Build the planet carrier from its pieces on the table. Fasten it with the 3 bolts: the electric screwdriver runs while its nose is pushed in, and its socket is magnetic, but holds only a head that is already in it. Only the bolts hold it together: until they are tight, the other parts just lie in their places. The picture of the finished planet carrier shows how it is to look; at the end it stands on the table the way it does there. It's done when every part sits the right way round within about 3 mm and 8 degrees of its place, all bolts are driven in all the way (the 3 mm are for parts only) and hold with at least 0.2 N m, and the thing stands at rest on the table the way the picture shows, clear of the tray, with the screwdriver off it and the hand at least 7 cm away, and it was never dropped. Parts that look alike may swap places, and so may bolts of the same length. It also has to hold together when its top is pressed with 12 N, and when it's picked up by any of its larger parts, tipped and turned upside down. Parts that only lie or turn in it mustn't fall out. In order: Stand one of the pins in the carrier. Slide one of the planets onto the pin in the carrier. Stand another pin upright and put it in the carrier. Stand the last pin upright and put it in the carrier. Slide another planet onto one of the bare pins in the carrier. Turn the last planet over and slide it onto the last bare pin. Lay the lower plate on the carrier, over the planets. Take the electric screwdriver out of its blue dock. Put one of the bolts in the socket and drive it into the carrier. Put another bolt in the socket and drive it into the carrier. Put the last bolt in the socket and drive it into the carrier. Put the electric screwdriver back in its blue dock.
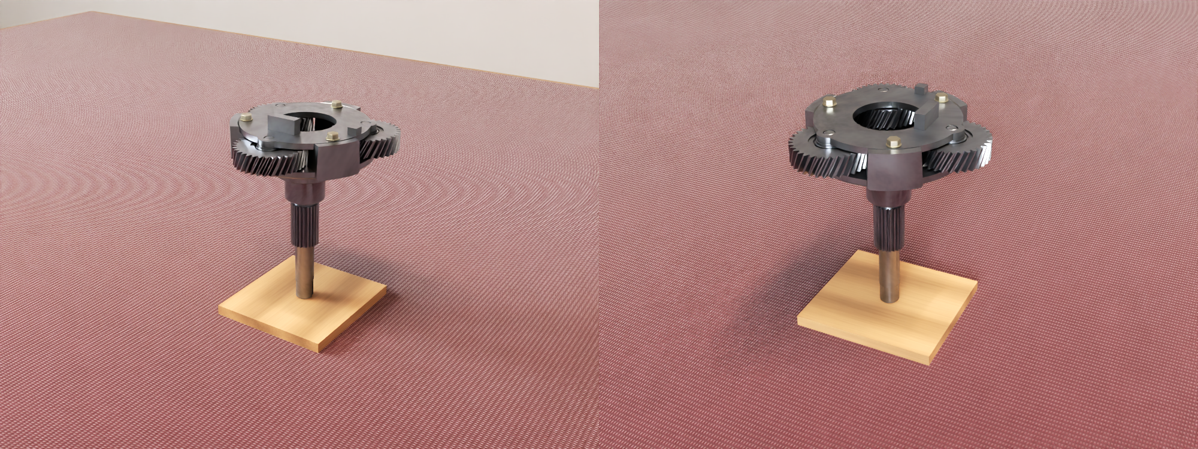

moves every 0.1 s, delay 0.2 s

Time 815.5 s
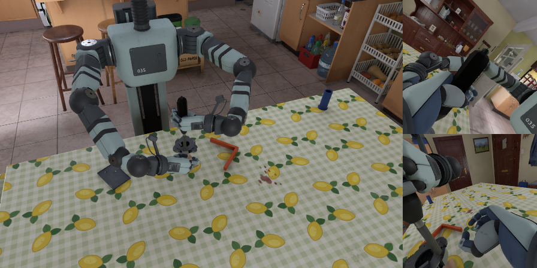C543 R492688420536547581591500459008t514525590i515554591m505537562r492534555e404642439 L478654443434502575575497566000t512451597i518457603m503458603r489458602e542643496

Lr500498501
Lr500497501
hold
Lr500502499
Lr501505498
Lr501504498
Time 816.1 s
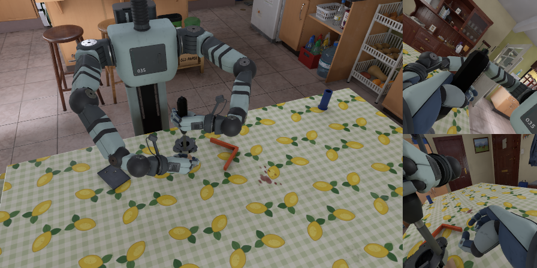C543 R492688420536547581591500459008t514525590i515554591m505537562r492534555e404642439 L478654443434502576575497566000t512451597i518457603m503458603r489457603e542643496

Lt514483488r500501500
hold
hold
Lr500499500
Lr500498500
Lr500499500
Lr501503499
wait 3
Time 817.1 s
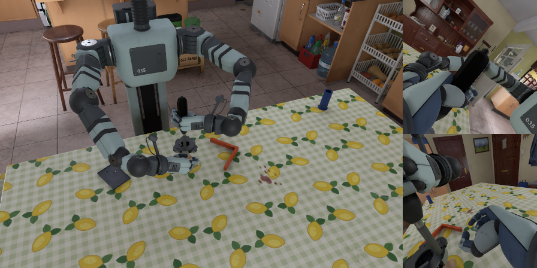C543 R492688420536547581591500459008t514525590i515554591m505537562r492534555e404642439 L478654443434502576575497566000t512451597i518457603m503458603r489459602e542643496

Lr500501500
hold
Lr500499500
hold
hold
Lr500502499
hold
Lt514483487
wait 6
Lr500500501
hold
hold
Lr500499500
hold
L499499501
L499501501r500502499
L499504501r501503499
L499505502
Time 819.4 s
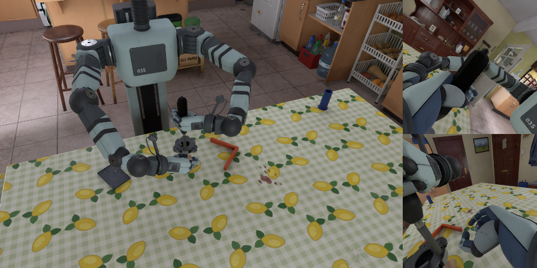C543 R492688420536547581591500459008t514525590i515554591m505537562r492534555e404642439 L478655443434502576575498566000t512451597i518457603m503458603r489458602e541644495

L500506502r500501500
L500504501
hold
L500504501r500498500
Lr500498501
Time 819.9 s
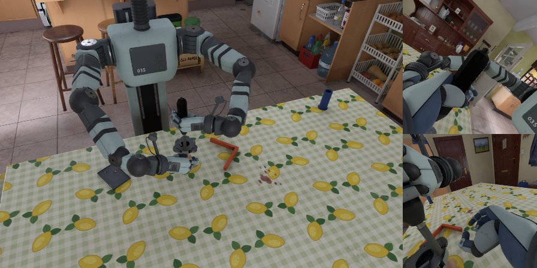C543 R492688420536547581591500459008t514525590i515554591m505537562r492534555e404642439 L478656443435504575575498566000t512451597i518457603m503458603r489460602e541644495

Lr500499500
L500504501r501503499
hold
hold
L499504502
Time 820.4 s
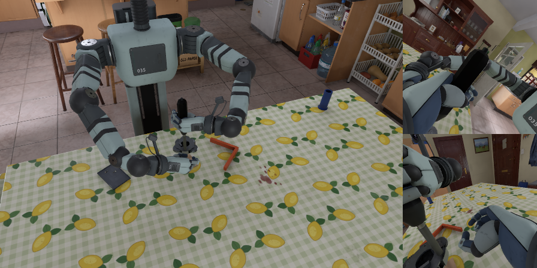C543 R492688420536547581591500459008t514525590i515554591m505537562r492534555e404642439 L478656443434504575575498566000t512451597i518457603m503458603r490460602e541644495

hold
L500504501
hold
L500504501
hold
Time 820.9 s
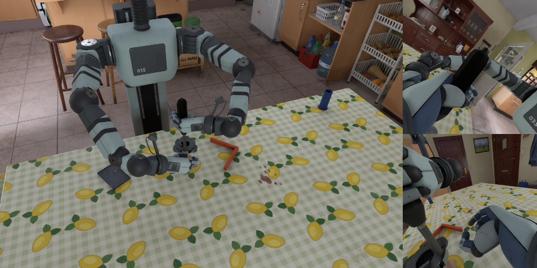C543 R492688420536547581591500459008t514525590i515554591m505537562r492534555e404642439 L478657443434504575575498566000t512451597i518457603m503458603r490460601e541644495

L500505502
Lr499500500
hold
L500504501r500499500
Lr500498501
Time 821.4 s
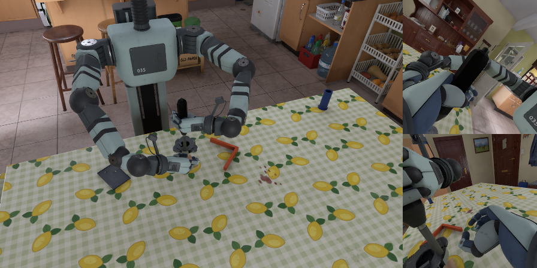C543 R492688420536547581591500459008t514525590i515554591m505537562r492534555e404642439 L478657443434505575575498566000t512451597i518457603m503458603r489460602e541644495

hold
Lr500502499
L499504502
Lr500502499
L500505501r500499500
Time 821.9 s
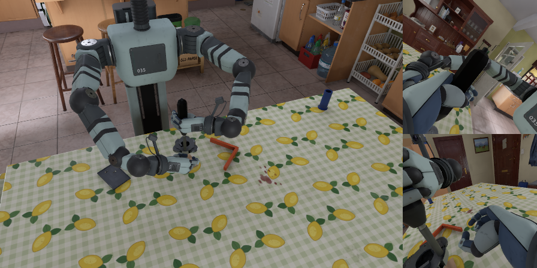C543 R492688420536547581591500459008t514525590i515554591m505537562r492534555e404642439 L478657443434504575575498566000t512451597i518457603m503458603r489460601e541644495

L500504501r500499501
hold
L500504501r500501500
hold
Lr500500499
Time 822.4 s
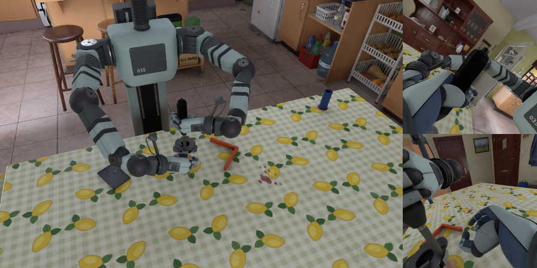C543 R492688420536547581591500459008t514525590i515554591m505537562r492534555e404642439 L478657443434504575575498566000t512451597i518457603m503458603r489459602e541644495

L499505502r500499500
Lr501500500
L500504501r500502500
L500504501
Lr500502499
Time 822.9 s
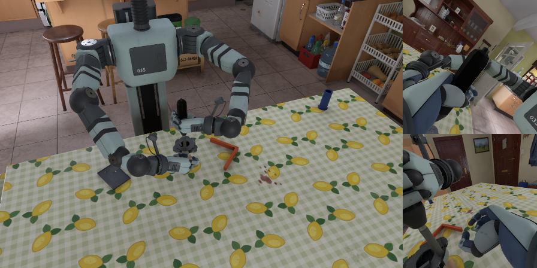C543 R492688420536547581591500459008t514525590i515554591m505537562r492534555e404642439 L478657443434505575575498566000t512451597i518457603m503458603r489459602e541644495

L500504502502500501500r500498501
hold
L499504502r500499500
Lr500502499
Lr501504498
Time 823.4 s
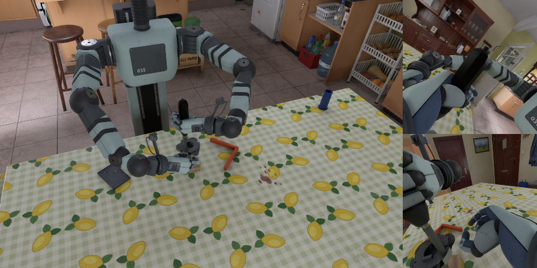C543 R492688420536547581591500459008t514525590i515554591m505537562r492534555e404642439 L478658443433504575575498567000t512451597i518457603m503458603r489457603e541644495

L499505502
Lr500502499
Lr500501500
hold
Lr500499500
Le502505502
Lt513484489i499516492
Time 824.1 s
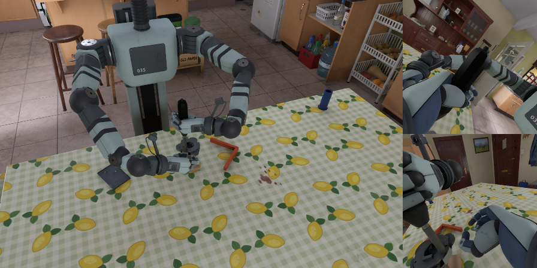C543 R492688420536547581591500459008t514525590i515554591m505537562r492534555e404643439 L478658443434505575575498566000t512451597i518457603m503458603r489459602e541644495

L500504502t513488492i499513493m500503498r500501500
L500502501t512491495i499511495m500502499
L500501501t511492496i499510495r500501500
L500499502t510494497i499509496m501501499
L499497502t510494497
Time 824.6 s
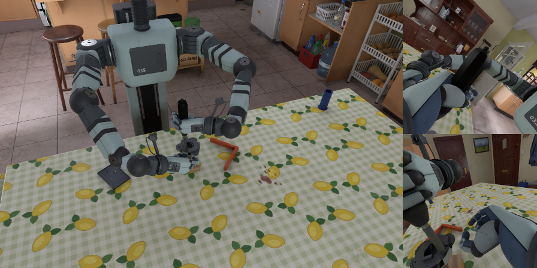C543 R492688420536547581591500459008t514525590i515554591m505537562r492534555e404643439 L478657443434504575575498566000t513452598i518457603m503458603r489458602e542644496

L499496502t509495498m500501500
L499495502i498509497m500501500
L500491502t509496499i498508497
L499484502
L498479502
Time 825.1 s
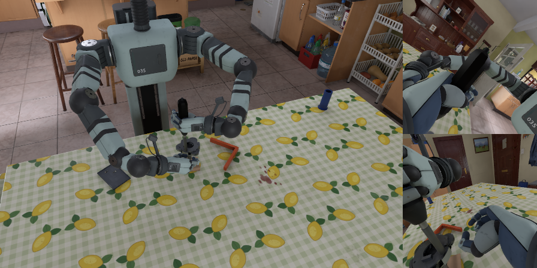C543 R492688420536547581591500459008t514525590i515554591m505537562r492534555e404642439 L478655443434502575575497566000t512452598i518456604m503458603r489458602e542643496

L498480502r501500500
L499483501
L500490501
Li499508497
hold
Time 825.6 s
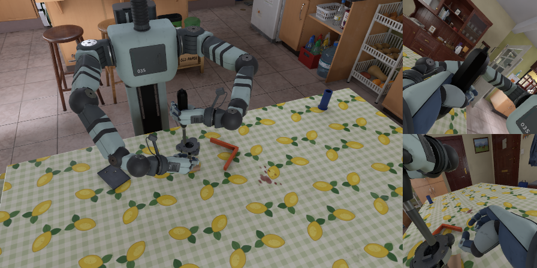C543 R492688420536547581591500459008t514525590i515554591m505537562r492534555e404642439 L478647443434502575575497566000t512453598i518456604m503458603r490458602e543640497

hold
hold
hold
hold
hold
hold
Li498509496
hold
hold
Li499508497
hold
hold
hold
hold
hold
hold
hold
hold
hold
Lt509495498
hold
hold
Li498509496
hold
hold
Li499508496
Li499507497
hold
hold
Li499508497
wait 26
Lr499500500
hold
hold
hold
hold
hold
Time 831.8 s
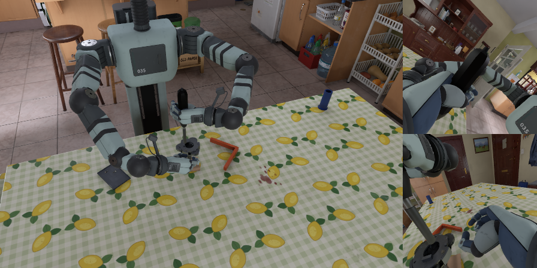C543 R492688420536547581591500459008t514525590i515554591m505537562r492534555e404642439 L478647443434502575575497566000t512453598i518456604m503458603r489458602e543640497

hold
hold
hold
hold
hold
hold
hold
hold
hold
hold
hold
hold
hold
hold
hold
hold
hold
Lr501501500
hold
hold
hold
hold
hold
hold
hold
hold
hold
hold
hold
hold
hold
hold
hold
hold
hold
hold
hold
hold
hold
hold
hold
hold
hold
hold
hold
hold
hold
hold
hold
hold
hold
hold
hold
hold
hold
Lr500502499
hold
hold
Lr500501500
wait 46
R498497501
R494492500499502500500
R489485498497504501500
R483475496495506502500
R478468494494508502500
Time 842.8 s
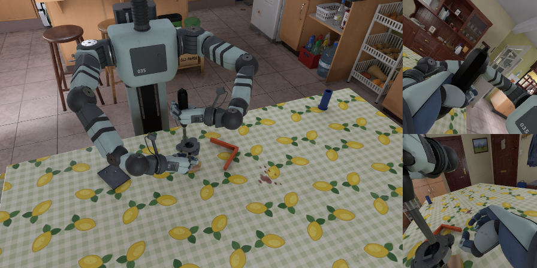C543 R490685419538549579590500457008t514525590i515554591m505537562r492534555e401637438 L478647443434502575575497566000t512453598i518456604m503458603r489458602e543640497

R473463492493509503500
R470462492492509504500
R468461492492509504500t500503499i500497499r500500499
R467462494492510504500t501507498i501494498m500500497r500500498
R465465495492510505500t502510496i502490496r500500497
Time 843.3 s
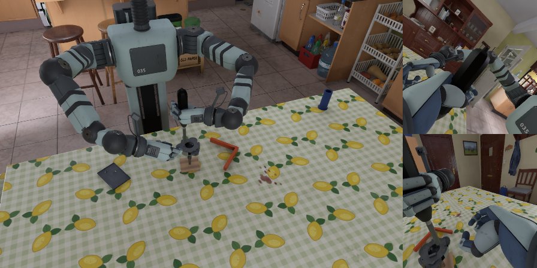C543 R476667414547560565582498443007t514525590i515554591m505537562r492534555e386612442 L478647443434502575575497566000t512453598i518456604m503458603r489458602e543640497

R463470497491509507500t501506498i501494498
R461477499490509508500t500495502i499504502m500500502r500500502
R459484502490510509500t499493503m500500503
R456491504491510510500t499494503
R456497506491508510500 Lr501502499
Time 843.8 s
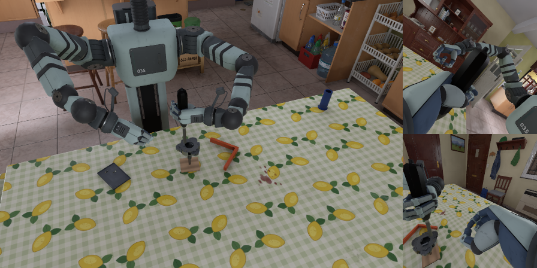C543 R456654411549576544570496429002t515529589i515550591m505537561r492533555e371591457 L478647443434502575575497566000t512453598i518456604m503458603r489458602e543640497

R458505508492506510500
R462514510493505510500
R468524511494504509500 Lr500501500
R473531511495503508500
R477536511496502507500
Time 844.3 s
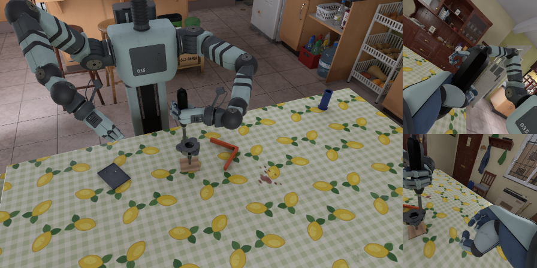C543 R434659414539588526562496421006t514526591i515552591m505537562r492534555e363583471 L478647443434502575575497566000t512453598i518456604m503458603r490458602e543640497

R480538512496501507500
R482540512496501507500
R483540512497500506500
R484541513497500506500
R484542514497500506500e496518482
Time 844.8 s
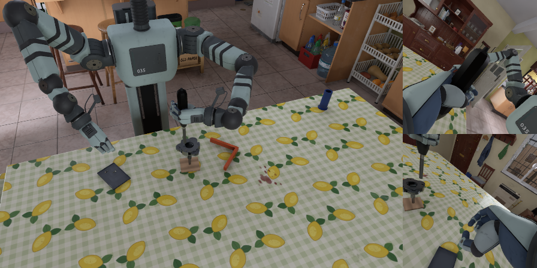C543 R423680419528594519560498420006t514526591i515552591m505537562r492534555e362586468 L478647443434502575575497566000t512453598i518456604m503458603r489458602e543640497

R485542514497499505500
R486541514497498505500
R488540513497498505500
R491537511498499504500
R493533508
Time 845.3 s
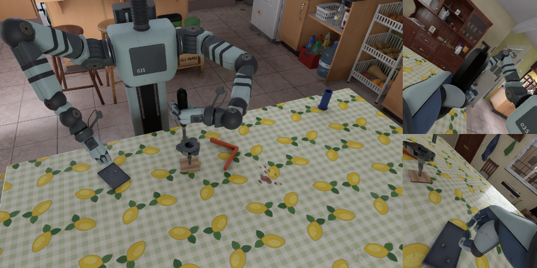C543 R415703425519597514562500422006t514526591i515552591m505537562r492534555e360597458 L478647443434502575575497566000t512453598i518456604m503458603r489458602e543640497

R496526505499500501500
R498517502
R500509501
hold
hold
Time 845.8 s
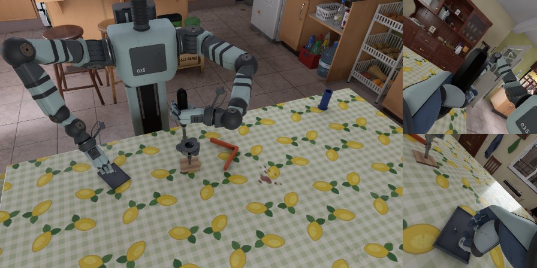C543 R413716427516598513562500422006t514526591i515552591m505537562r492534555e359607452 L478647443434502575575497566000t512453598i518456604m503458603r489458602e543640497

hold
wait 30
R501500502
R501501503
R502503503
R502504503500499500500
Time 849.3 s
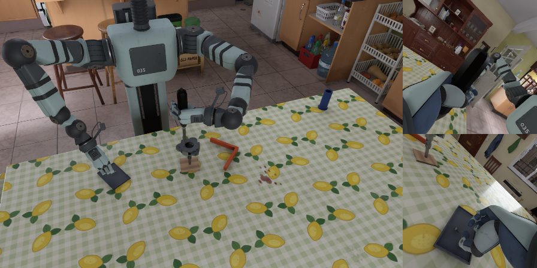C543 R413716428516598513562500422006t514526591i515552591m505537562r492534555e359607452 L478647443434502575575497566000t512453598i518456604m503458603r489458602e543640497

R502504503
R502504503
R502504504
R503503504
R503503503
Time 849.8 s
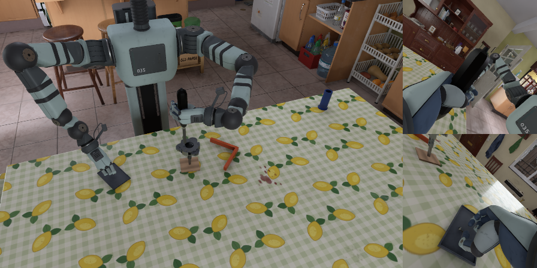C543 R414719429516598513563500422006t514526591i515552591m505537562r492534555e360610450 L478647443434502575575497566000t512453598i518456604m503458603r489458602e543640497

R501504502
R500505501
R500505501
R500504501
R500502501
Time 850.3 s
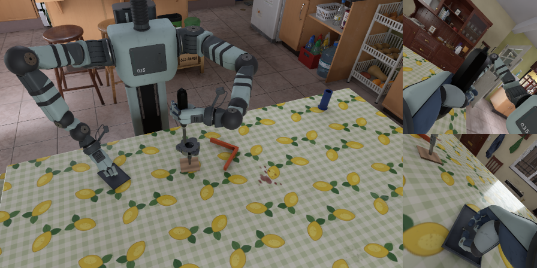C543 R415721429516598513563500422006t514526591i515552591m505537562r492534555e361612449 L478647443434502575575497566000t512453598i518456604m503458603r489458602e543640497

R500501501
hold
R500500501
R500500501
R500500501
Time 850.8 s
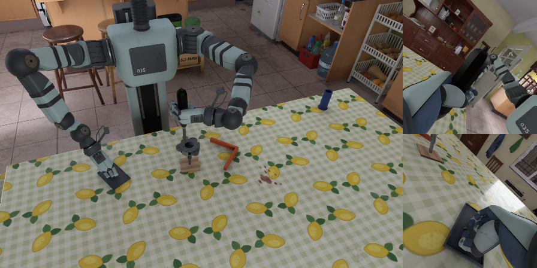C543 R415723429516598513563500422006t514526591i515552591m505537562r492534555e361613448 L478647443434502575575497566000t512453598i518456604m503458603r489458602e543640497

R500500501
R500500501
R500500501
R500500501
R500500501
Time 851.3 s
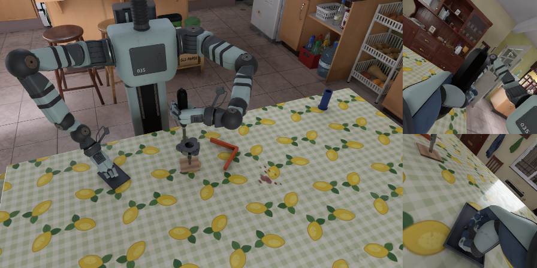C543 R415723429516598513563500422006t514526590i515552591m505537562r492534555e361614448 L478647443434502575575497566000t512453598i518456604m503458603r489458602e543640497

R500501501
R500499501t500501500
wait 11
R500500501
R500501501
Rt500499500
R500501502
hold
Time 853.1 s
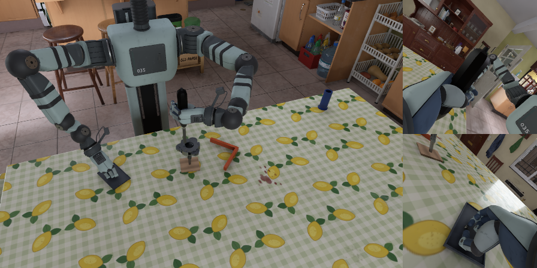C543 R415723429516598513563500422005t515527590i515552591m505537562r492534555e361614448 L478647443434502575575497566000t512453598i518456604m503458603r489458602e543640497

Rt500502501i500498501
Rt500501500i500498500
R500500501t501504499i501496499m500500498r500500498
Rt501504498i501496498m500500497
Rr500500497
R500500502t500503499i500497499m500500497
R500500502m500500497r500500498
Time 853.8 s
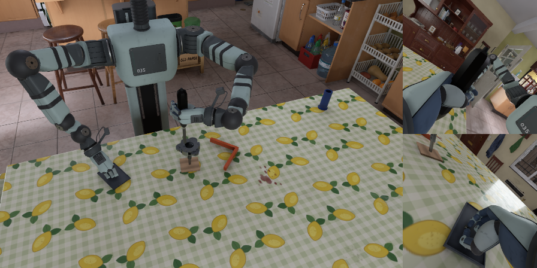C543 R415724429516598513563500422000t515531588i516548590m505537559r492534553e361614448 L478647443434502575575497566000t512453598i518456604m503458603r489458602e543640497

R500500502r500500498
R500501501t500502500i500498500m500500497r500500498
R500501501r500500498
Rm500500498r500500498
Rt500502500m500500498r500500498
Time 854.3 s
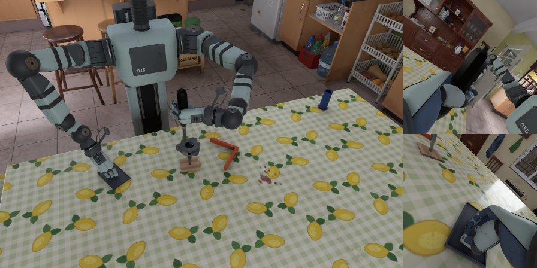C543 R415724429516598513563500422000t515533588i516545590m506537555r492534550e361614448 L478647443434502575575497566000t512453598i518456604m503458603r489458602e543640497

Ri500498500r500501498
Rm500501498
R500500501t500503500
Rr500501499
hold
Rt500503499i500497499
Rr499501500
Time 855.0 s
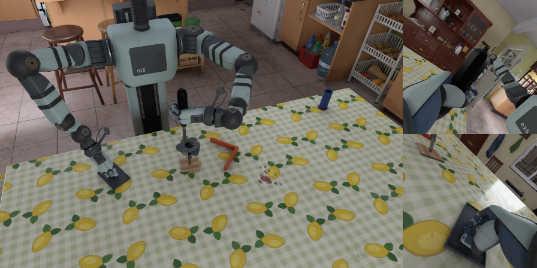C543 R415724429516598513563500422000t515534589i516545590m506538552r492535547e362614448 L478647443434502575575497566000t512453598i518456604m503458603r489458602e543640497

hold
hold
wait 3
Lr501502499
Re524494492
hold
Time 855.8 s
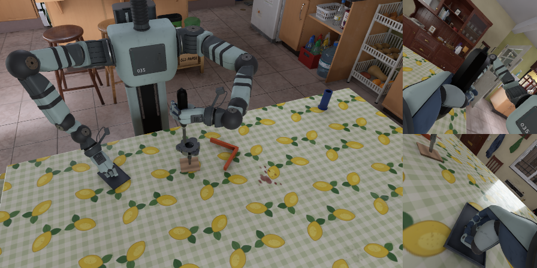C543 R415724429516598513563500422000t515534589i516545591m506538552r491536547e362614448 L478647443434502575575497566000t512453598i518456604m503458603r489458602e543640497

Lr500501500
R499500502
R499499502
R499497501
R500494501t500504499
